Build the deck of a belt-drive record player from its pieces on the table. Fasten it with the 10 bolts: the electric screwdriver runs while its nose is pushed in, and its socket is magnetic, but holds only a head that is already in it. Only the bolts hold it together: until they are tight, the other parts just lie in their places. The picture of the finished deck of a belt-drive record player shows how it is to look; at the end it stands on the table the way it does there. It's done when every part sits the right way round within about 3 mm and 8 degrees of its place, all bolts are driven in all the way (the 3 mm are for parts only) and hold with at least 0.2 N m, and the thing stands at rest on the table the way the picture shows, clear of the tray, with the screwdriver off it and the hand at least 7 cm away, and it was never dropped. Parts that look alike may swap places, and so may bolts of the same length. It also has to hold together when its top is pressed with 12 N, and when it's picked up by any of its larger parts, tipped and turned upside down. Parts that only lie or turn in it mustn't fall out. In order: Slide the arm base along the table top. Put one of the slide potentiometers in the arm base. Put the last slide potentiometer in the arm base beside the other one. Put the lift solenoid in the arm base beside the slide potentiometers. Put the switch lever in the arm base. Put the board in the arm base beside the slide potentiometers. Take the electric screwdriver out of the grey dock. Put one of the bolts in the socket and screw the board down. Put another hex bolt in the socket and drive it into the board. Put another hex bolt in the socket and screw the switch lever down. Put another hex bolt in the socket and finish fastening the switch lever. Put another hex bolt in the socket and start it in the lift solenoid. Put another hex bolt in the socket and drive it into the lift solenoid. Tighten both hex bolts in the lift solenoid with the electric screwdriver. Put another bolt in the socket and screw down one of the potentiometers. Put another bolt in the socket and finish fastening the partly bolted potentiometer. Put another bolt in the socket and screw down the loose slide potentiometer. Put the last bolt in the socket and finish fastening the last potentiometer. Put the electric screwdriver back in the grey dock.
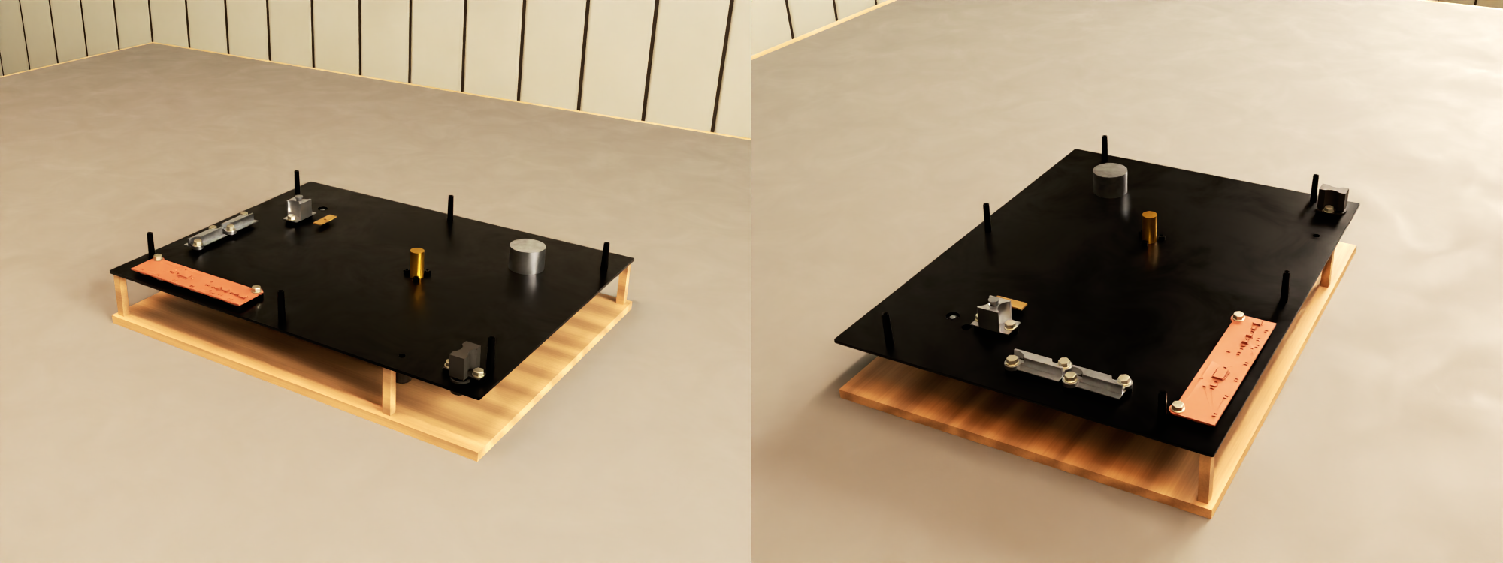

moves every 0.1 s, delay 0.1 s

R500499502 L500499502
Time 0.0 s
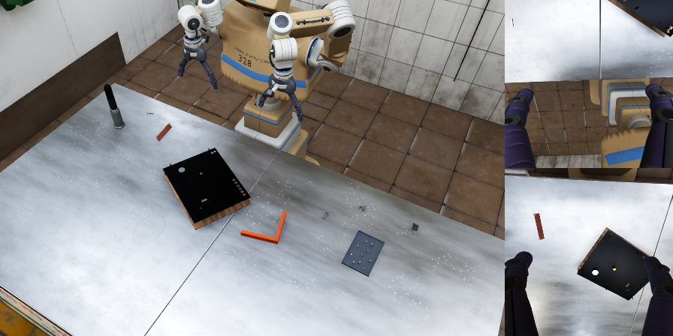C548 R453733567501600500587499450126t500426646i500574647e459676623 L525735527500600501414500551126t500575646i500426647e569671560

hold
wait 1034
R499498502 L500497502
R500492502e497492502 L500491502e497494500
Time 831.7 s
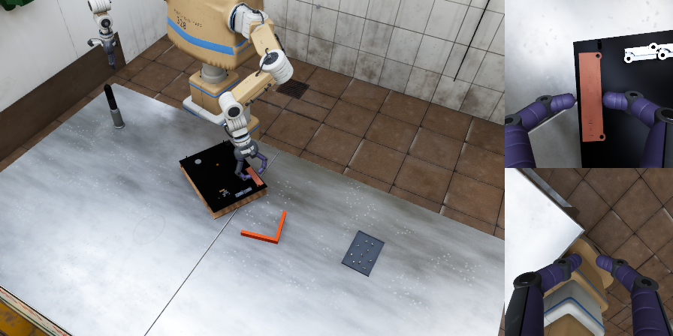C548 R339792673493600504482495598015t500484646i500516647e327698715 L503804512529590467413510452028t500522630i500478631e522710554

L501489501t500502500i500498500
L501483501
L500479500t500503500i500497500
L500479500
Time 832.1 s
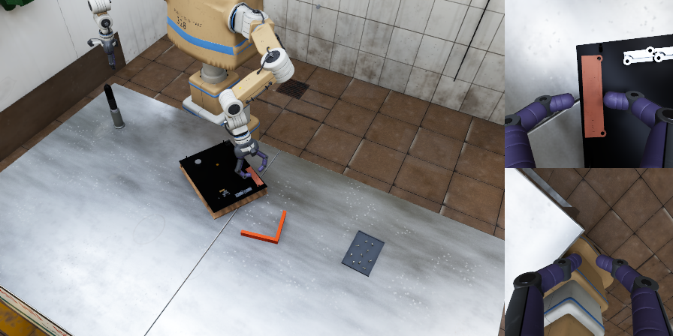C548 R339792673493600504482495598015t500484646i500516647e327698715 L503799512528590467413510452031t500524630i500476631e524708554

L501483500
L501489501
hold
hold
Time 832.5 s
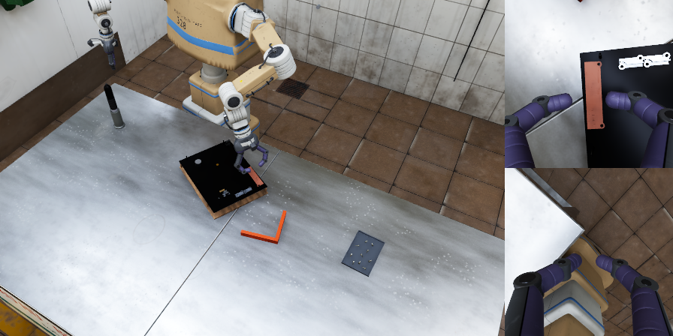C548 R339792673493600504482495598015t500484646i500516647e327698715 L503794512528590467413510452034t500526630i500475631e525706555

hold
hold
hold
hold
hold
hold
L500498501
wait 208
L500499501
L499504501502499501500
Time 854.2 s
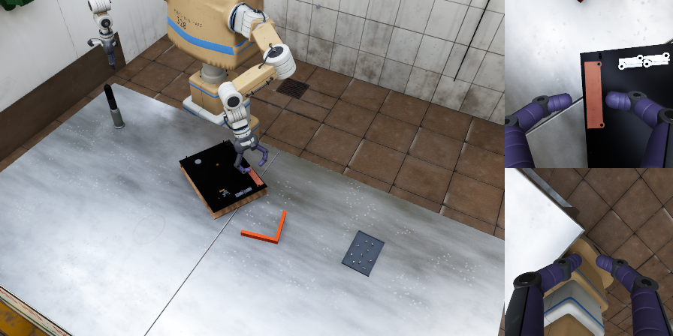C548 R339792673493600504482495598015t500484646i500516647e327698715 L503794512529590467413510452034t500526630i500475631e525706555

L497510502503499502500
L497513502503499502500
L498514502503499502500
L499513502503499501500
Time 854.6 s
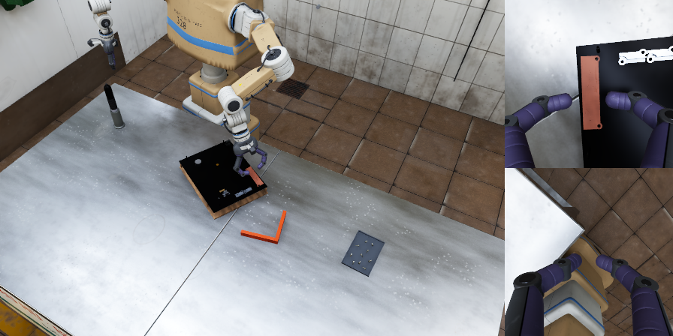C548 R338792673493600504482495598015t500484646i500516647e327698715 L502799512527592472413511451034t500526630i500475631e523708554

L501510500
L503509499
L504508499
hold
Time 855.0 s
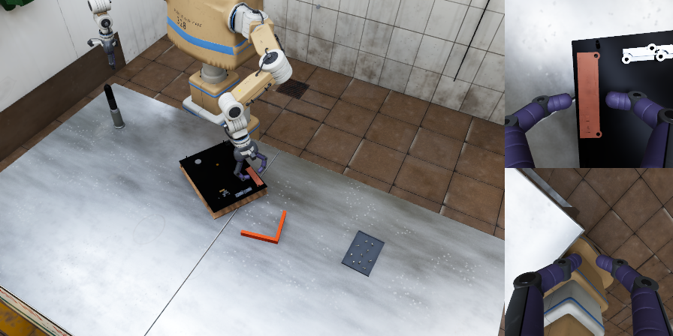C548 R338792673493600504482495598015t500484646i500516647e327698715 L503804512527593474414511451034t500526630i500475631e522711554

hold
hold
L500499501
hold
hold
hold
Lt500501501
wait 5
Lt500497501i500504500
Lt500495500i500505500
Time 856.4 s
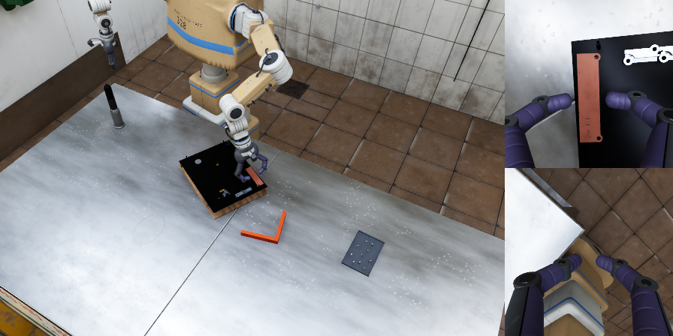C548 R338792673493600504482495598015t500484646i500516647e327698715 L503804511527593473414511451034t500526630i500475631e522711554

Li500505500
Lt500497500i500505500
Lt500498500i500505500
Lt500498500i500505500
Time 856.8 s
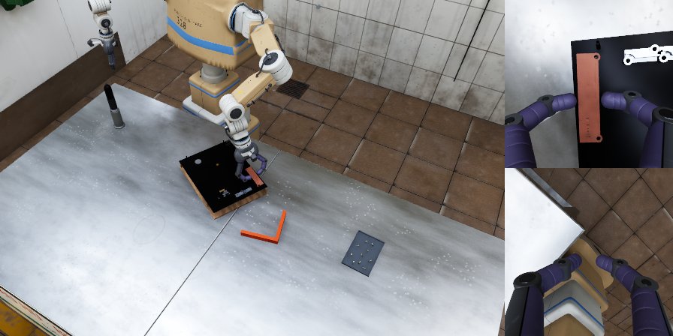C548 R338792673493600504482495598015t500484646i500516647e327698715 L503805511527593473414511451023t500520630i500481631e522711554

Lt500497500i500505500
Lt500497500i500505500
Lt500496500i500501500
Lt500500499i500502499
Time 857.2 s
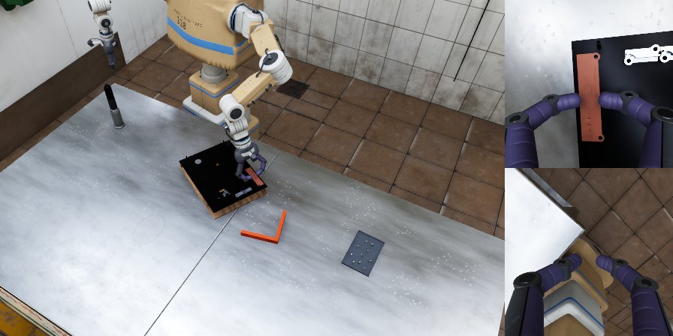C548 R338792673493600504482495598015t500484646i500516647e327698715 L503804512527593473414511451016t500517630i500484632e522711554

Lt500499498i500506496
Lt500497498i500509495
hold
hold
Lt500496498
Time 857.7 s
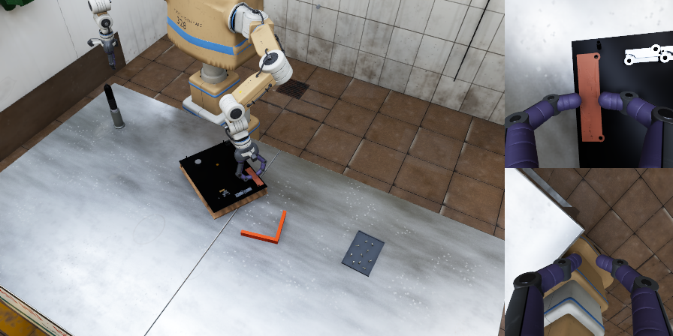C548 R339792673493600504482495598015t500484646i500516647e327698715 L503805512527593473414511451016t500518630i500485631e522711554

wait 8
L500498501
L500496502
L499494502
L499493502
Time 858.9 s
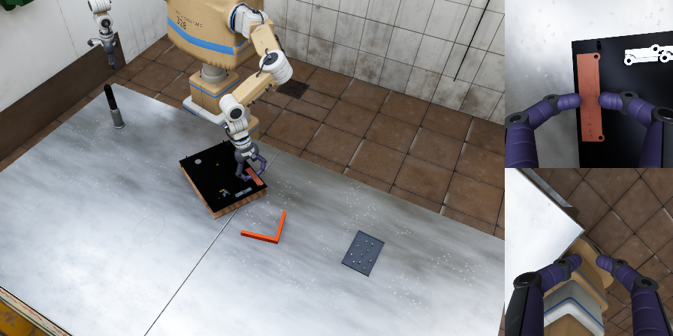C548 R339792673493600504482495598015t500484646i500516647e327698715 L503804512527593473414511451016t500518630i500485631e522710554

L499493502
hold
hold
hold
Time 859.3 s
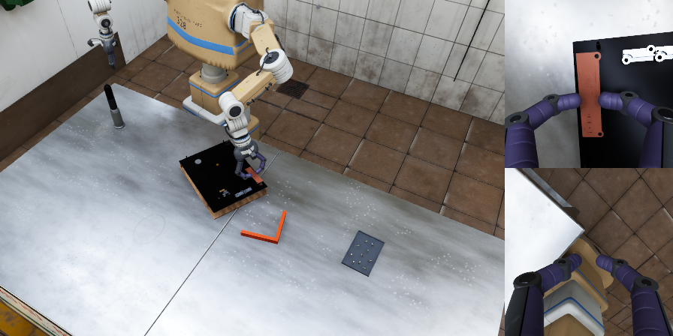C548 R338792673493600504482495598015t500484646i500516647e327698715 L502802512527593473414511451016t500518630i500485631e522710554

hold
L500498501
hold
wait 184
L501498501503500502500
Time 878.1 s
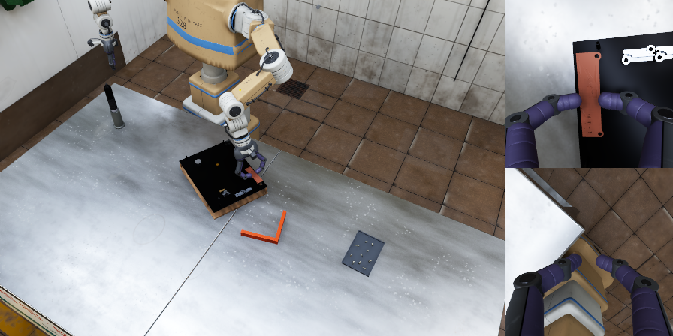C548 R339792673493600504482495598015t500484646i500516647e327698715 L502802512527593473414511451016t500518630i500485631e522710554

L502498499508499505500
L502497499510498507500
L502497499509499507500
L501497500506499504500
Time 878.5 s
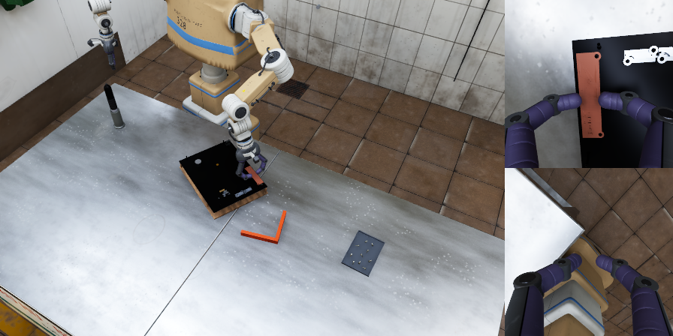C548 R339792673493600504482495598015t500484646i500516647e327698715 L503802511519597486413510451016t500518630i500485631e523710554

L501498501
hold
hold
hold
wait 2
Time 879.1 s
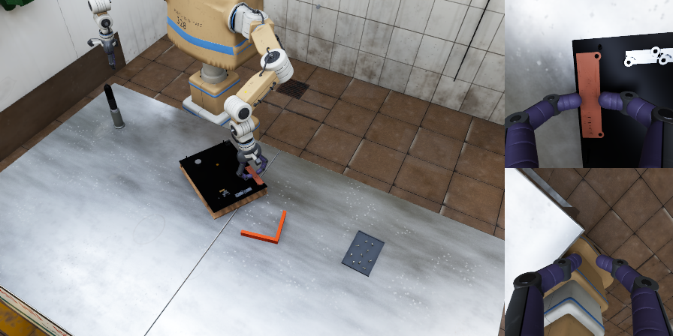C548 R339792673493600504482495598015t500484646i500516647e327698715 L503802511519598488414510451016t500518630i500485631e523710554

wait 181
L500500502499500500500
L500502503498501499500
hold
Li500508497
hold
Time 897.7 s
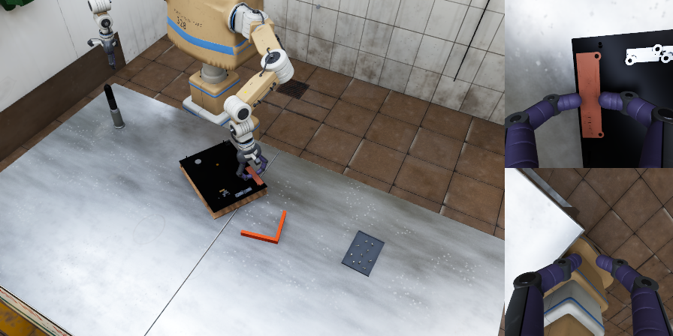C548 R339792673493600504482495598015t500484646i500516647e327698715 L503803512519597486413510451016t500518630i500485631e523710554

hold
Li500508496
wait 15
L501499501i500508495
L501500500
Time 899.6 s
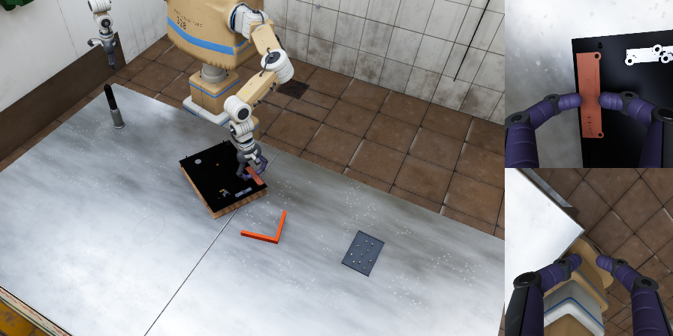C548 R339792673493600504482495598015t500484646i500516647e327698715 L503803512519597486413510451016t500518630i500485631e523710554

hold
L500499502
hold
hold
